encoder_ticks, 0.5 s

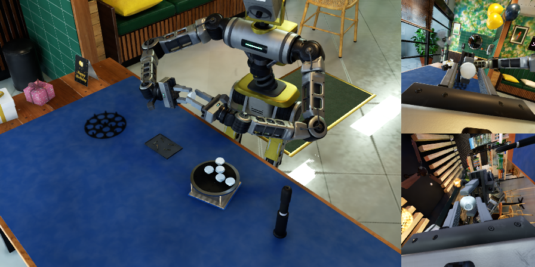R joints 56 52 -67 95 0 53 -15, 452 -78 347, 0 97 24, 0 24 -97, 36. L joints 45 27 -49 96 -42 41 -77, 450 -61 349, 1 -98 18, -100 -1 -1, 46. Torso joints 428. Base. Camera 1542 732 1280, -63 -44 -64, -57 82 -1
2690,2644,1285,3128,2046,2655,1881,36,2564,2354,1492,3140,1571,2511,1176,46,428,0,0,2048

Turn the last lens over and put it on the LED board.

2690,2644,1285,3128,2046,2655,1881,33,2563,2353,1492,3139,1570,2511,1176,33,428,0,0,2048
